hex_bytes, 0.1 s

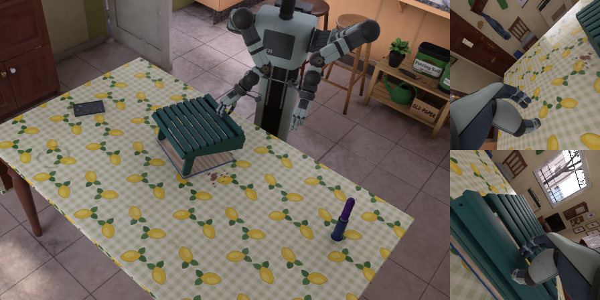R 90 1271 1584, -17 98 3, -83 -13 -54, 31, tips 12 18 104, 20 62 105, 5 61 105, -8 34 54. L 372 1171 1412, 0 100 0, 35 0 94, 31, tips 13 -18 104, 20 -61 105, 5 -61 105, -8 -34 55. Base. Camera 1449, 5 69 73, 100 -7 0

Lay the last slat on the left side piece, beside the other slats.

7F88027E87EA82B8089F88008008008008008008008008008008008008008008008008008009EE800800800800800800800800800800800800800800800
